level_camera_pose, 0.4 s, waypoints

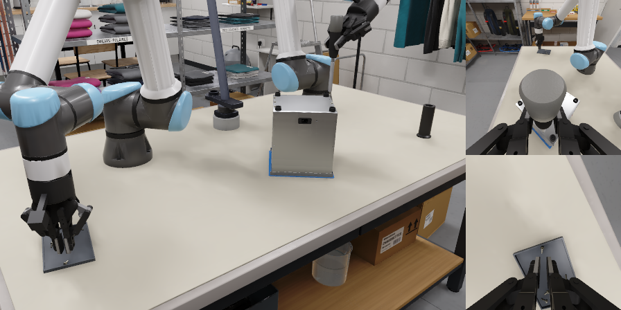R -333 473 684, 0 100 1, -100 0 -6, 10. L 286 165 1193, -66 57 -49, -59 0 80, 29. Camera 521, 0 39 92, 100 0 0
R417618421500600501400500494010 L572541548434557451441500580029

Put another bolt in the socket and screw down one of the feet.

R417620421500600501400500493010 L572541548434557451441500581019
